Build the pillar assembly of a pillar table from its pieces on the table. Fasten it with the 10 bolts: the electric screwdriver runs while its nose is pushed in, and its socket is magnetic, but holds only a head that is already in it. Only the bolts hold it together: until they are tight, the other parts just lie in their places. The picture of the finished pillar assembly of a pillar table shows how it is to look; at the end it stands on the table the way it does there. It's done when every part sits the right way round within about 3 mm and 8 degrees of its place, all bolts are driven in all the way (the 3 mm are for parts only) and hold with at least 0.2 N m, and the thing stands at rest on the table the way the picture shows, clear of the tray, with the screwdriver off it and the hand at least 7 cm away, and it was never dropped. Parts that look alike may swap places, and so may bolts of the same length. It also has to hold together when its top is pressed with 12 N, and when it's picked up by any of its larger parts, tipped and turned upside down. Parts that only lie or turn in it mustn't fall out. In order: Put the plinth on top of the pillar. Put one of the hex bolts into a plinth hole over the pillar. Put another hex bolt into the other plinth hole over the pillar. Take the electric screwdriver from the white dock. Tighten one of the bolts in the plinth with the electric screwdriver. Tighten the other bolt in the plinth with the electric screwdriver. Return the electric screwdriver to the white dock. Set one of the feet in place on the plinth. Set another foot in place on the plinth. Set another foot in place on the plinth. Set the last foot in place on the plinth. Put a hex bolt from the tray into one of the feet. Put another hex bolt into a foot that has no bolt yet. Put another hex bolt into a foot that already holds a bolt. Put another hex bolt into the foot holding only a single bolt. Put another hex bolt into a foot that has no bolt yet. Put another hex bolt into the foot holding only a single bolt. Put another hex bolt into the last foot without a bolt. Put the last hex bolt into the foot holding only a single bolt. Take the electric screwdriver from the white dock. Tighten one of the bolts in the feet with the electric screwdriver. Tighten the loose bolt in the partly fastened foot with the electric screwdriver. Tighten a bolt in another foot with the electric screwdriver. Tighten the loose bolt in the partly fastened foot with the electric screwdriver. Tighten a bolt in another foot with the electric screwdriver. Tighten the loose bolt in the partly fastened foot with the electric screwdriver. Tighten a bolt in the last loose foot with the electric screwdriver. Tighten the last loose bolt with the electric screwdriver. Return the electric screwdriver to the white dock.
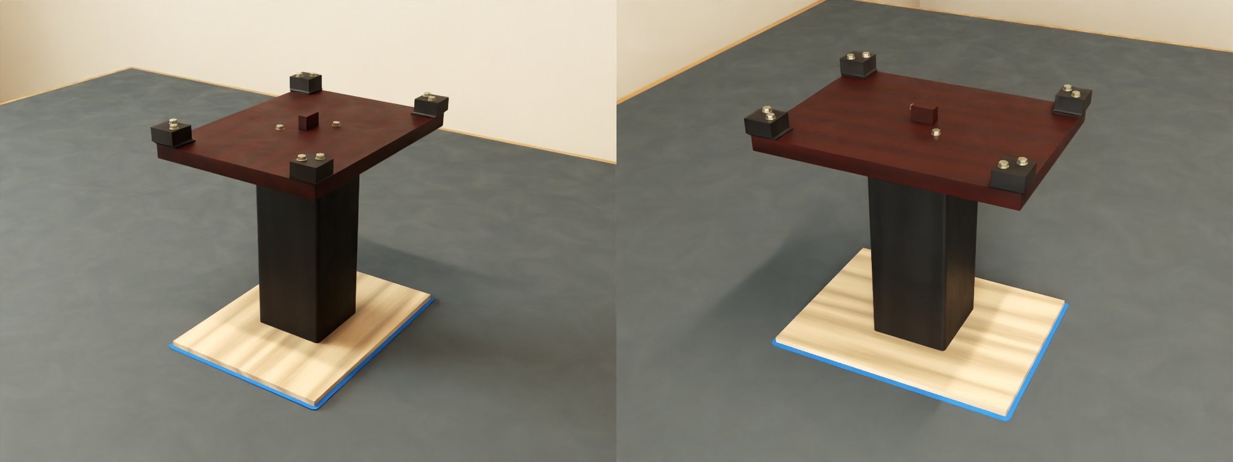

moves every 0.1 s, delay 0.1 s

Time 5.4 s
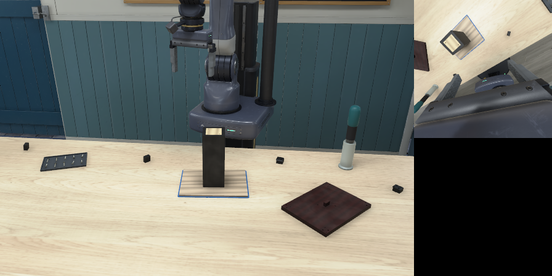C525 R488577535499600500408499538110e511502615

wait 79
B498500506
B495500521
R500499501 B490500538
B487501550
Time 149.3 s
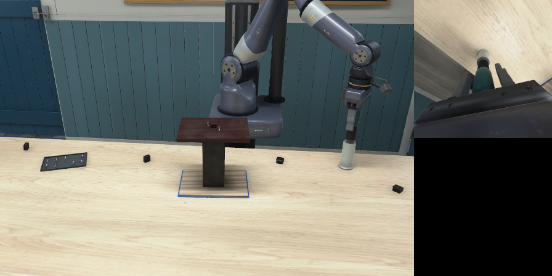C525 R615621534500600500441500419056e562515580

R499499500500500500460
R499499500500500500460
R499499500500500500464
hold
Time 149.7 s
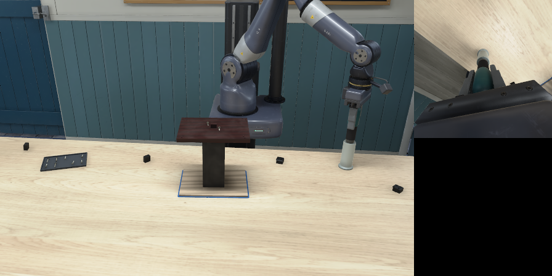C525 R615621534500600500441500419035e562515580

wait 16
R499498501
R499494501
R498488501
R499478501
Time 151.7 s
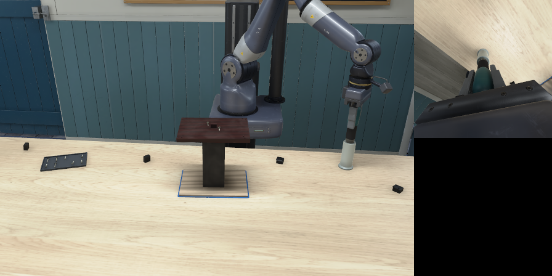C525 R615620534500600500441500419035e562514581

R499471501
R499466501
R499464500
R500463500
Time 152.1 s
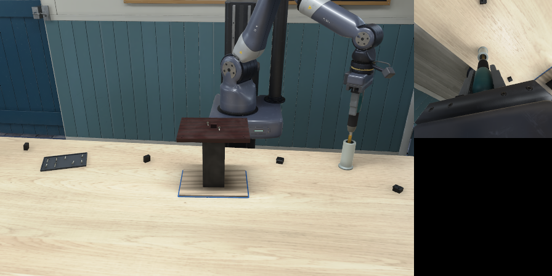C525 R615607534500600500441500419035e558511584

R498464500
R494467499
R488470497
R479474495
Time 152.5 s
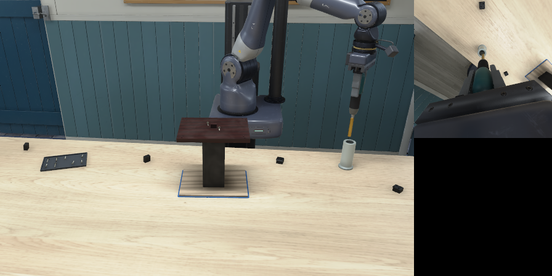C525 R613592534500600500441500420035e554509588

R469478492
R459482488
R454484486
R453486486500500500500
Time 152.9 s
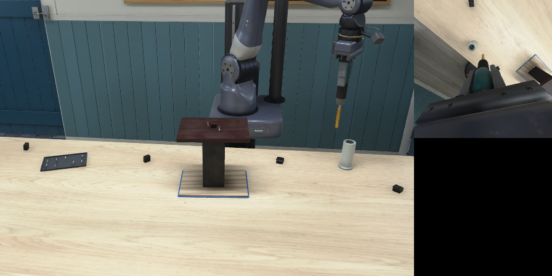C525 R598584529500600500441500420035e546506591

R453488486
R453491486
R452491486
R451490487
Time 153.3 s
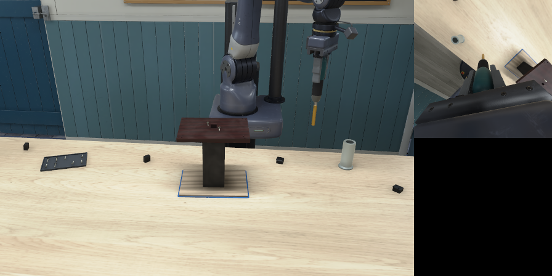C525 R578579523500600500441500420035e537504595

R451488487
R453487486
R453487485499500500500
R453487485
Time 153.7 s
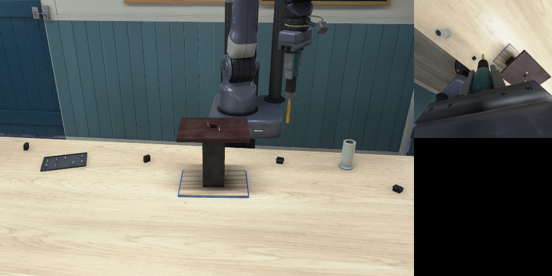C525 R557574517500600500441500420035e532503596

R452486485
R452487487
R452487487
R451486486
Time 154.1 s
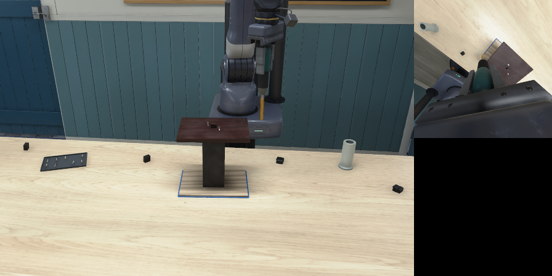C525 R536569511500600500441500420035e529503595

R453487486
R456490488
R462494491
R471498492
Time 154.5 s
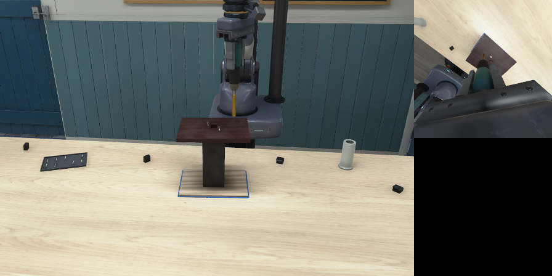C525 R516564505500600500440500420035e525504589

R482500494
R491502497
R497501499
hold
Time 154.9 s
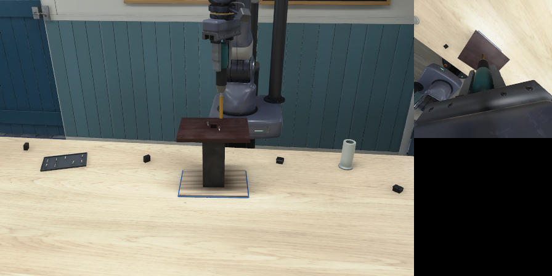C525 R509565503500600500440500420035e523505586

R500499501
R500499501
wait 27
R499500502
R496505504
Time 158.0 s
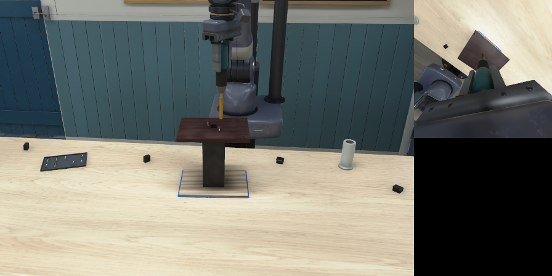C525 R509565503500600500440500420035e523505586

R495509505
R496511504
R498510502
R499507502
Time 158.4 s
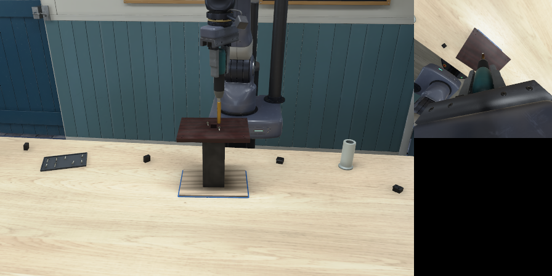C525 R507570504500600500440500420035e523505587

R500503501
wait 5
R499499501
hold
hold
hold
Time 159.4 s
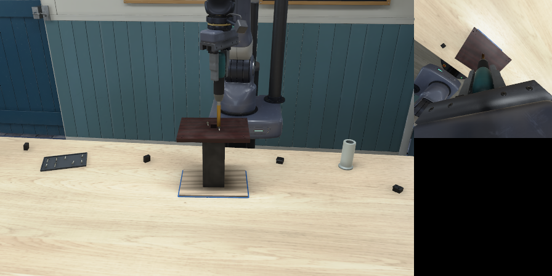C525 R507572504500600500440500420035e522505586

hold
hold
hold
R501499500
hold
hold
R500499501
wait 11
R499501501
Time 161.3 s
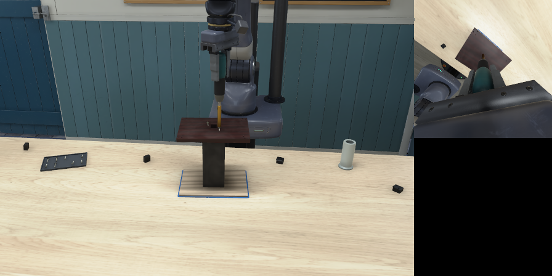C525 R508572504500600500440500420035e523505586

R499502501
R500502501
R500501501
R500501500
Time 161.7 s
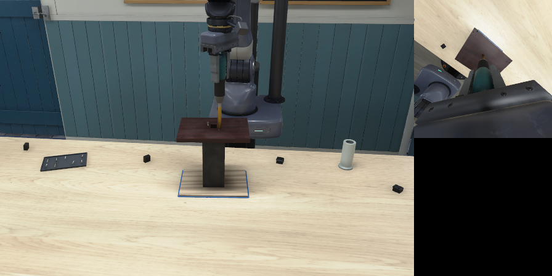C525 R508573504500600500440500420035e522505586

R499502500500499500500
hold
hold
hold
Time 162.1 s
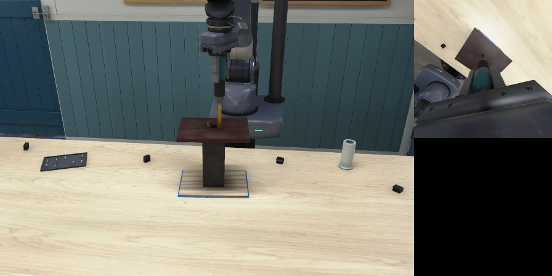C525 R507573504501600500441501419035e522505586

hold
hold
hold
hold
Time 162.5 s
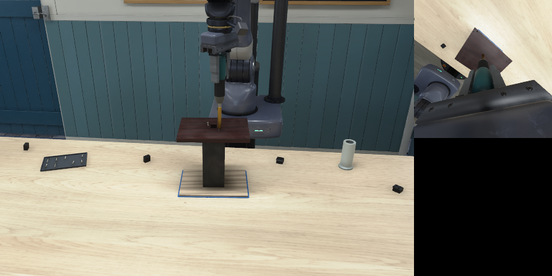C525 R507573504500600500441501419035e522505586

hold
hold
hold
hold
R500502500
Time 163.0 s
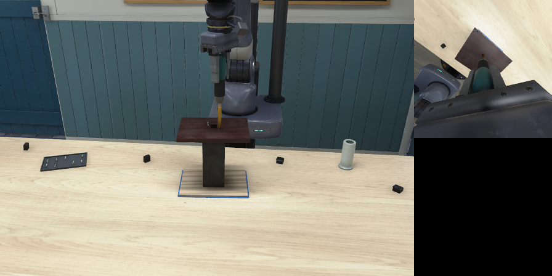C525 R507573504500600500441501419035e522505586

R500503500
hold
R499503500
hold
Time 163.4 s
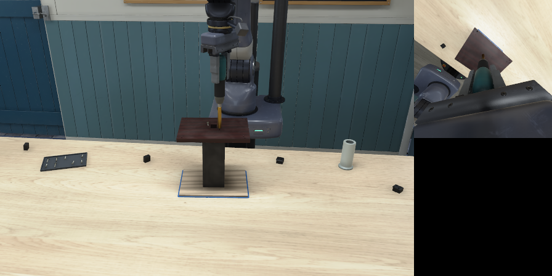C525 R508573504500600500441500419035e522505586

R500503501
hold
R499503501
hold
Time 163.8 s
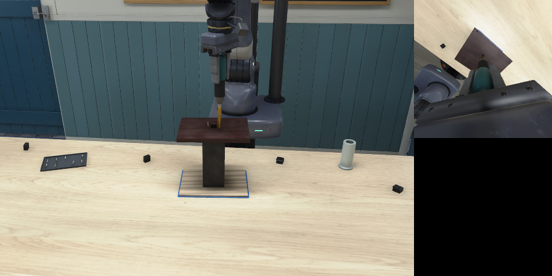C525 R508574504500600500441500419035e523505586

R499503501
hold
hold
hold
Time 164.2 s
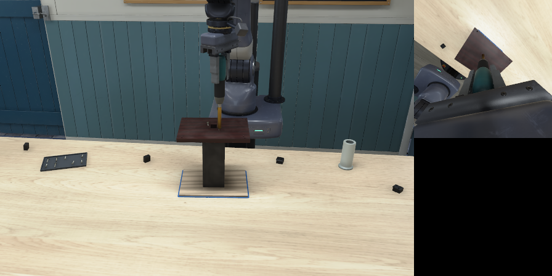C525 R507574504501600500441500419035e522505586

R499503500
hold
hold
hold
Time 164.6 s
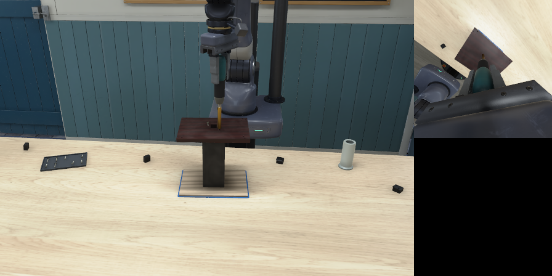C525 R507574504501600500441500419035e522505586

hold
hold
hold
R499503500
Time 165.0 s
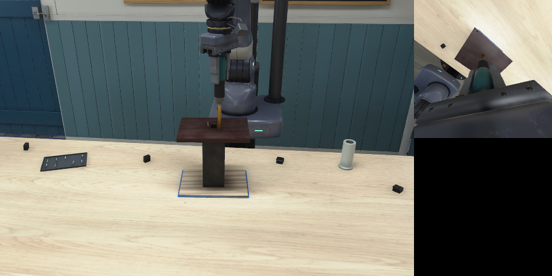C525 R507574504501600500441500419035e522505586

hold
hold
R499503501
hold
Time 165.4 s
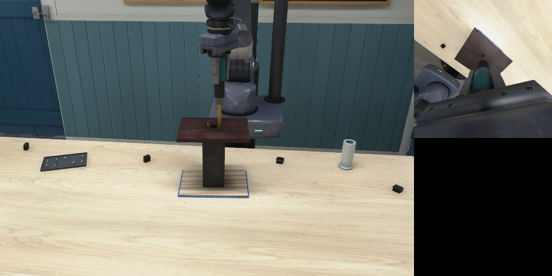C525 R507574504501600500441501419035e522505586

R499503501
hold
R500503500
hold
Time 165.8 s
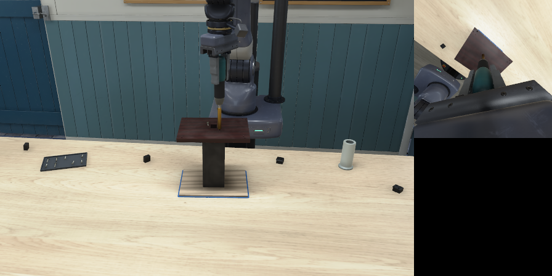C525 R507574504501600500441500419035e522505586

R500504500
hold
hold
hold
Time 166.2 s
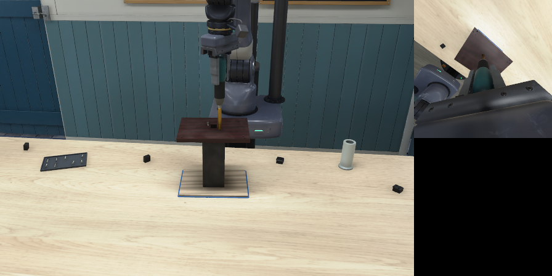C525 R508575504500600500441500419035e522505586

hold
hold
hold
R500503501
